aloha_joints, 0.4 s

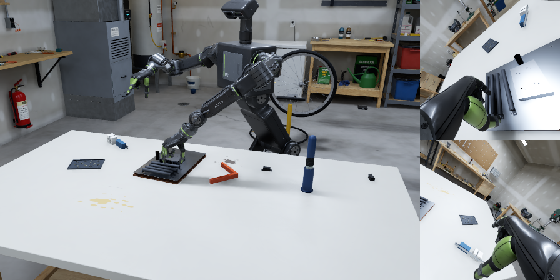R joints 43 61 -37 122 45 -61 37, 520 -239 1015, 33 9 -94, 91 24 34, 72, tips 15 -12 123, 15 106 123, 6 43 75, -10 40 66, -21 39 59. L joints 97 42 -133 85 89 -15 10, 572 221 830, 4 1 -100, -81 59 -3, 33, tips 15 -13 124, 15 -80 125, 6 -43 74, -10 -41 66, -21 -39 59. Torso joints 423. Base. Camera 1229 1495 1476, -52 -78 -36, -83 55 0
[1.692, 0.730, -2.315, 1.480, 1.562, -0.254, 0.178, 0.35, 0.015, -0.013, 0.124, 0.015, -0.080, 0.125, 0.006, -0.043, 0.074, -0.010, -0.041, 0.066, -0.021, -0.039, 0.059, 0.752, 1.068, -0.639, 2.127, 0.790, -1.067, 0.638, 0.75, 0.015, -0.012, 0.123, 0.015, 0.106, 0.123, 0.006, 0.043, 0.075, -0.010, 0.040, 0.066, -0.021, 0.039, 0.059, 0.423, 0.000, 0.000, 0.000]

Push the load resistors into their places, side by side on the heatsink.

[1.490, 0.850, -1.969, 1.366, 2.031, -0.526, -0.667, 0.40, 0.015, -0.010, 0.124, 0.015, -0.084, 0.125, 0.006, -0.043, 0.074, -0.010, -0.041, 0.067, -0.021, -0.039, 0.059, 0.754, 1.069, -0.638, 2.127, 0.792, -1.066, 0.637, 0.75, 0.015, -0.012, 0.123, 0.015, 0.106, 0.123, 0.006, 0.043, 0.074, -0.010, 0.040, 0.066, -0.021, 0.039, 0.059, 0.424, 0.000, 0.000, 0.000]
